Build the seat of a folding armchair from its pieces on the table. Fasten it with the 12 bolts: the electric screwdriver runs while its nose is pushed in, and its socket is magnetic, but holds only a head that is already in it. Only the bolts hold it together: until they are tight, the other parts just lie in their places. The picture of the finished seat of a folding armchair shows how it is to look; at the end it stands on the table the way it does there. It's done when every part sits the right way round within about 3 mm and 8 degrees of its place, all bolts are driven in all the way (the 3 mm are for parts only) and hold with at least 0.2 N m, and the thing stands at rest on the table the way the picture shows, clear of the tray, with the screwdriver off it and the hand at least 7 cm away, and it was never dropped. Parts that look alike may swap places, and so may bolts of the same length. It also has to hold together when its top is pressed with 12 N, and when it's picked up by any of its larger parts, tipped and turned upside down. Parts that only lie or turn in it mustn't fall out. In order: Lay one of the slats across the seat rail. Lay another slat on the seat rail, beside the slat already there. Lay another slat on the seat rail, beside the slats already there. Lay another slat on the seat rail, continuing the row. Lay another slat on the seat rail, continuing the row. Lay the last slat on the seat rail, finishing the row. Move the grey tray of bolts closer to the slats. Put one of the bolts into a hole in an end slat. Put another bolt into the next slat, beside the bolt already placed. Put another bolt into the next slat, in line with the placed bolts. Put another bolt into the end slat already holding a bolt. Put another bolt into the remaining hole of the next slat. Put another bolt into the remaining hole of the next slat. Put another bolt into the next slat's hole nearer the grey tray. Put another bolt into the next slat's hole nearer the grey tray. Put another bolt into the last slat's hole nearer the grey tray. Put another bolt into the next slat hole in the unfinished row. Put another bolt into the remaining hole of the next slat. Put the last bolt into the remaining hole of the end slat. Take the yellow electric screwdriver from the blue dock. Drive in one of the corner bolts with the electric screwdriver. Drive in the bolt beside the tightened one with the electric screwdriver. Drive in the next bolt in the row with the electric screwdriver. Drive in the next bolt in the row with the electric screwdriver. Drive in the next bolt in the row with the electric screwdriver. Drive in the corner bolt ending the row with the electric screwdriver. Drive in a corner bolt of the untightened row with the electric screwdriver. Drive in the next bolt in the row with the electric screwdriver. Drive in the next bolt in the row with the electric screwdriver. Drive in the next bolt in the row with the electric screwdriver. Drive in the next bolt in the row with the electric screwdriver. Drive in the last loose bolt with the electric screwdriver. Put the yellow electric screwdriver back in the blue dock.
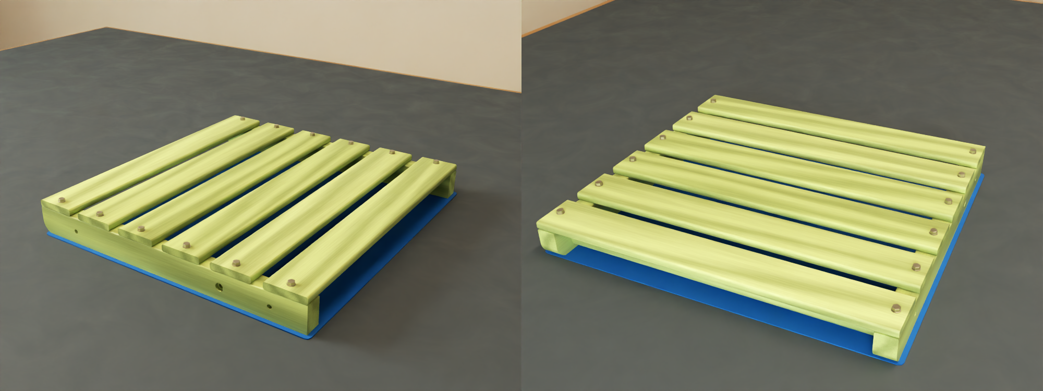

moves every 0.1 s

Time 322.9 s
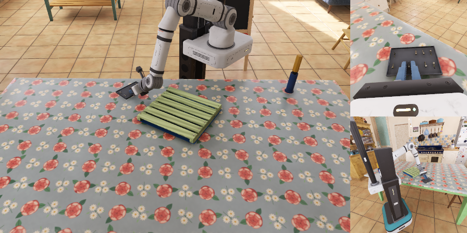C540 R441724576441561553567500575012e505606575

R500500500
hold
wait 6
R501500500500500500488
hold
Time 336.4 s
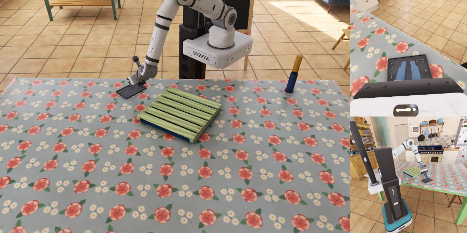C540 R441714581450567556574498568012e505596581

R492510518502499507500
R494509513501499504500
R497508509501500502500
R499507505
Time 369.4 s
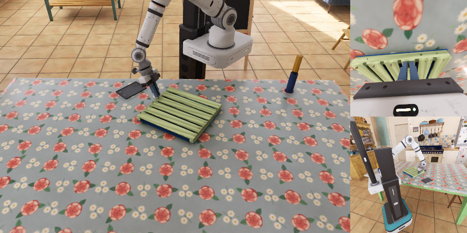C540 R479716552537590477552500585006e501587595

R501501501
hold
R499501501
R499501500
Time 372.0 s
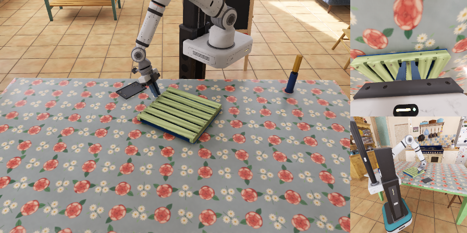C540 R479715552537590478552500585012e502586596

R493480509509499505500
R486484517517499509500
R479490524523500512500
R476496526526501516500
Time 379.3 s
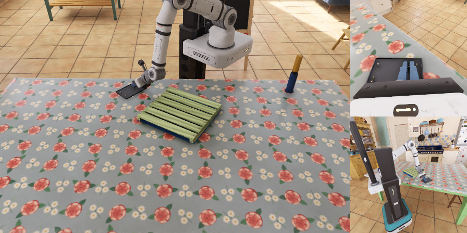C540 R442724592438561548562501579006e501600583

R501489500500500499500
R503480498501502496500
R506476496501505493500
R513475491500506487500
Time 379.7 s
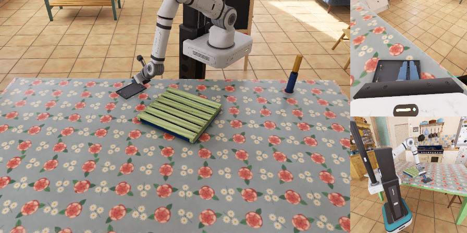C540 R443716591444565551565496576006e504594584

R521477487499506482500
R526481483496505478500
R527487482493505476500
R526490482490504475500
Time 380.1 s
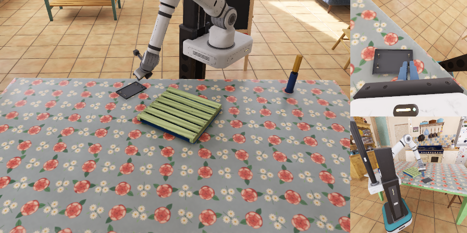C540 R453709584469581550566480572006e509585588

R526492482487503475500
R526493481483501476500
R526495481481501476500
R526496481479500478500
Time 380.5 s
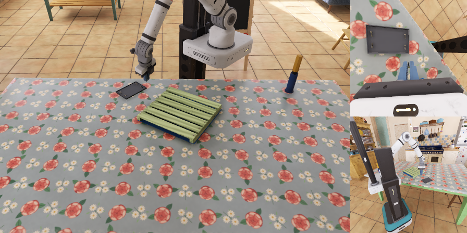C540 R463707578496594534560475576006e510579594

R526497481477500479500
R528498481475499481500
R529499481475499483500
R530500480476500486500
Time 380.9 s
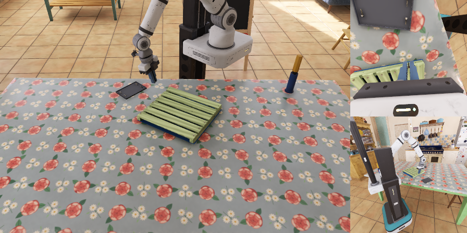C540 R474706571522598503554485583006e509576601

R530503480477500489500
R524506484482500492500
R518508488487500494500
R512509493493500496500
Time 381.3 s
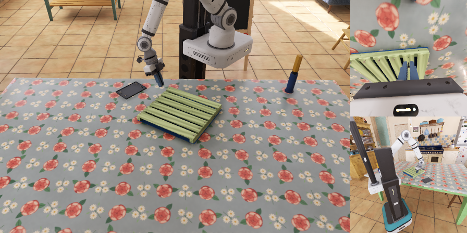C540 R484709563535591478553501585006e507576603

R508509496497500497500
R504507498
R502506499500499499500
R501504500
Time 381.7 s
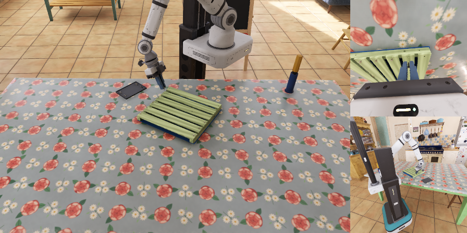C540 R486711563537590477552501585006e506578602

R500503500
R500502500
R500501500500501499500
hold
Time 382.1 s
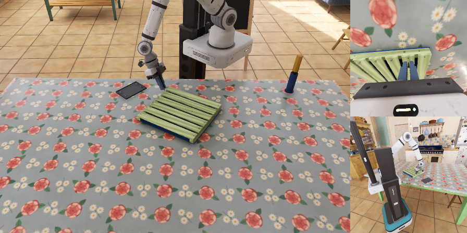C540 R486712563537590477553500585006e505579601

R500500500
hold
hold
R500500500
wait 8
R500502500
R500504500
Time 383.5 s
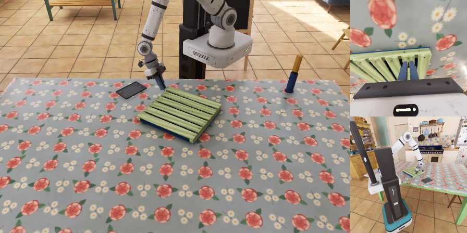C540 R486713563537590477553500585006e505580601

R500505499
R500506499
R500505500
R500504501
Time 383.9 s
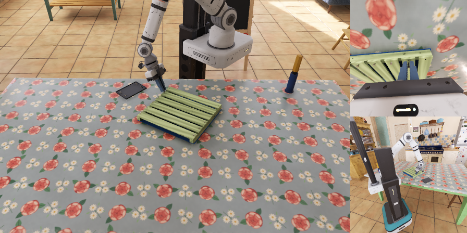C540 R486715563537590477553500585006e503581600

R499503501
R499503501
R499503500
R500502500
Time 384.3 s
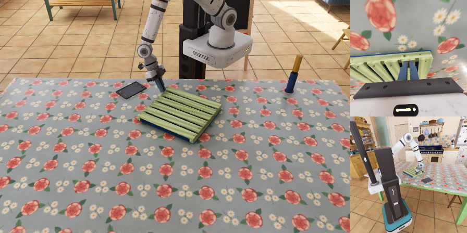C540 R486716563537590477553500585006e503582600

R500502499
R500502500
R500502500
R501501500
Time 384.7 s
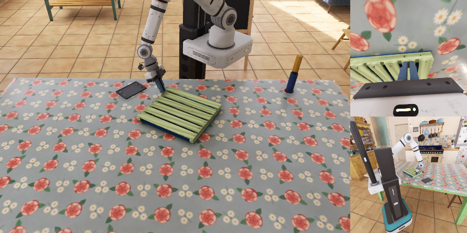C540 R486717563537590477553500585006e502583600

R501501500
hold
R500501501
R499501500
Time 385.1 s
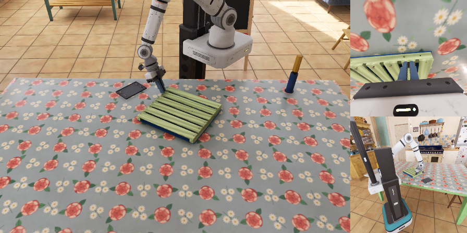C540 R486717563537590477553500585006e502583600

hold
R500499500
hold
hold
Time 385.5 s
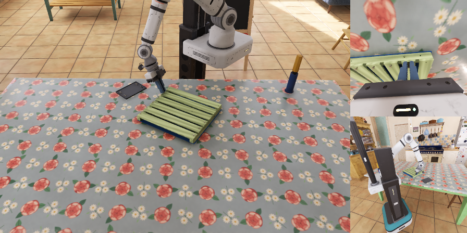C540 R486717563537590477553500585006e502583600

hold
hold
hold
hold
hold
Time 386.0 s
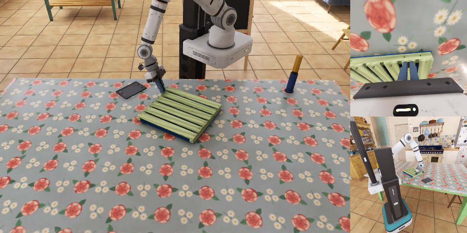C540 R486717563537590477553500585006e502583600

R501500501
R501501502
R500501502
R500501502501499500500
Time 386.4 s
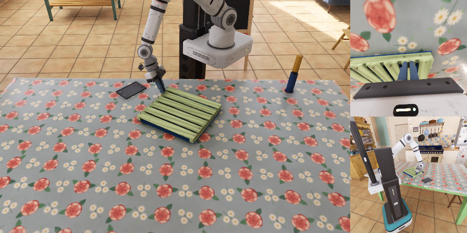C540 R486717563537590476553501585006e502583600

R500501501
hold
R500501501
hold
hold
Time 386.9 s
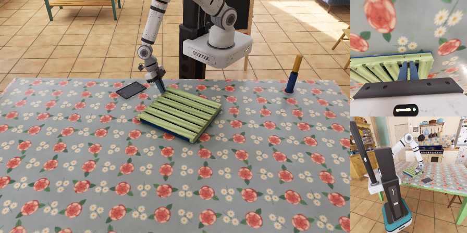C540 R486718563537590477552500585006e502583600

hold
hold
hold
hold
hold
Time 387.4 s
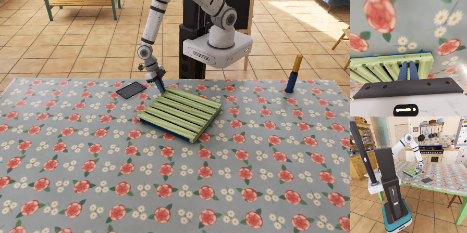C540 R486718563537590477552500585006e502583600

hold
hold
hold
hold
hold
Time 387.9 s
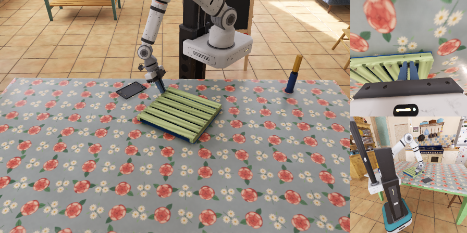C540 R486718563537590477552500585006e502583600

R500500500500500500514
R500500500500500500506
hold
hold
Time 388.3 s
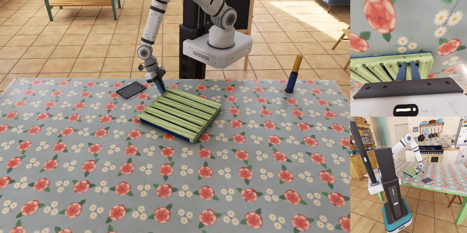C540 R486718563537590477552500585012e502583600

hold
R500496500
R500490500
R497483501503499502500
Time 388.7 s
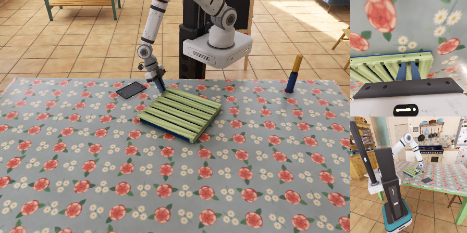C540 R486717563537590477552500585012e503582600

R492479501507498504500
R481481501513498507500
R470487503518498510500
R462494504522499514500
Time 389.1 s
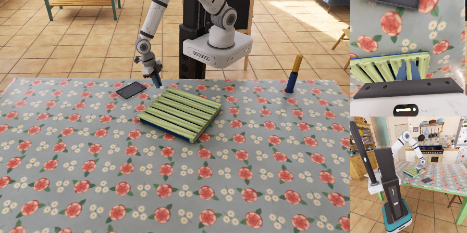C540 R479709564529595493550491586012e507578599

R460498504524499517500
R463501504524500519500
R464503505524500522500
R466505506522501524500
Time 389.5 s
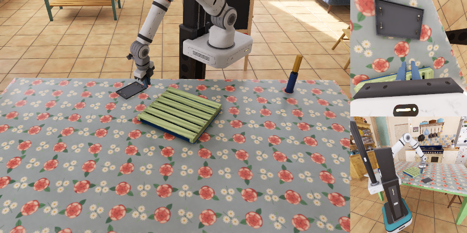C540 R463709565504597524555478581012e509582591

R466506505520500526500
R466507505517500528500
R465508505515499529500
R465510506512498529500
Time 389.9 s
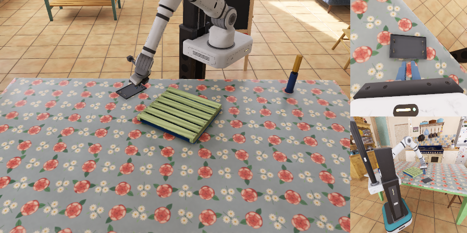C540 R451710567474586544562480576012e510590582

R465511505509498529500
R469513504505497524500
R475513502502497519500
R482512503501498512500
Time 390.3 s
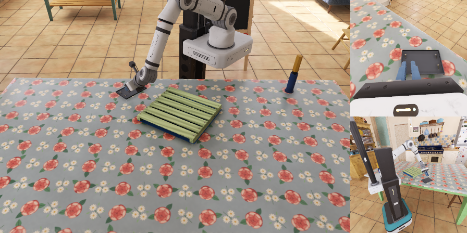C540 R436715568443565550564498577012e507600577

R489510502500499507500
R494509502
R497507501
R499506500501500500500
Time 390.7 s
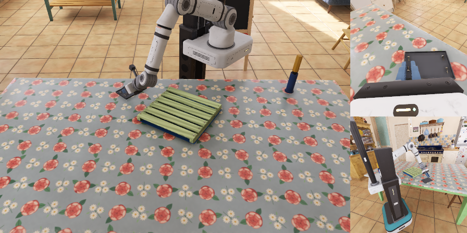C540 R433718569438561549563502577012e505605576

R500504499
R501503499
R500502499500500499500
hold
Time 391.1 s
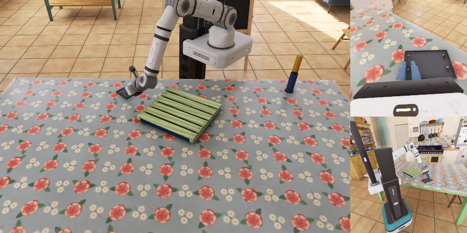C540 R433720568439561550563501577012e505606575

hold
R500500500501500500500
hold
hold
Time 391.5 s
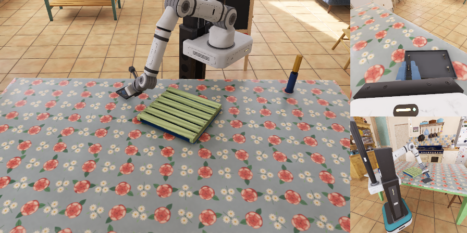C540 R433720568439561550563500577012e504607575

hold
hold
hold
hold
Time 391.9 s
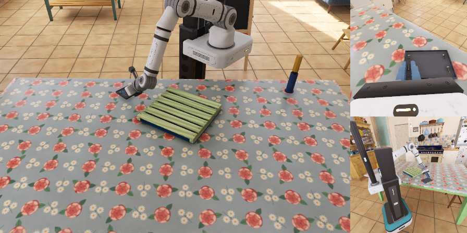C540 R433720568439561550563500577012e504607575

hold
hold
hold
R500501500500501500500
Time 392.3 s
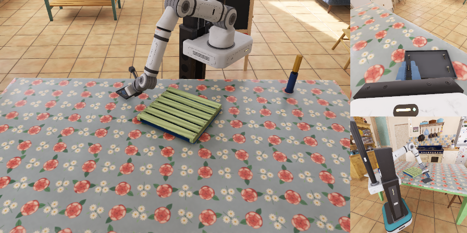C540 R433720568439561550563500577012e504607575

R500503499500503500500
R500504499500504500500
R500505499500504500500
R500504499
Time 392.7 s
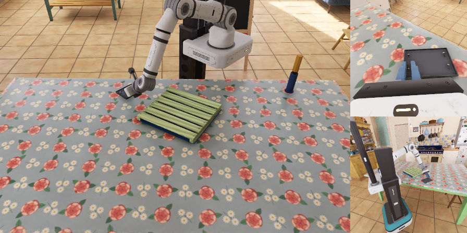C540 R433722568441561553567500574012e504609574

R500504500
R500503500
R500503500
R500503500
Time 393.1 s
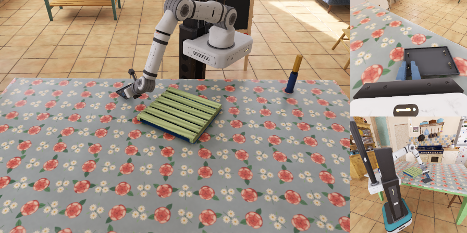C540 R433723568442561554567500574012e504611574

R500503500
R500500500
hold
hold
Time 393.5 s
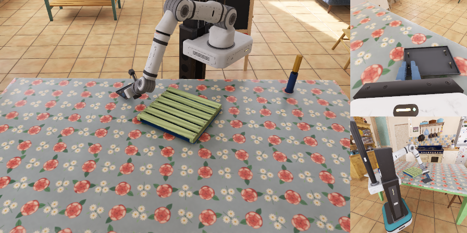C540 R433724568442561554567500574012e504611574

hold
hold
hold
hold
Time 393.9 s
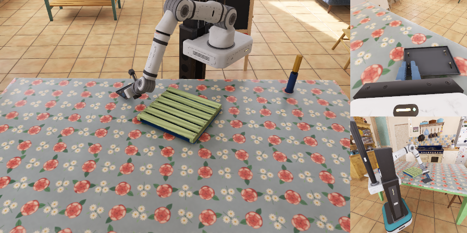C540 R433724568442561554567500574012e504611574

hold
R501499500
R502499501
R502499502
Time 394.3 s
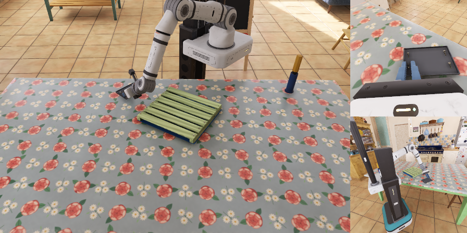C540 R433723568442561553567500574012e504610574

R502500503
R502500503
R502501502
R502501502
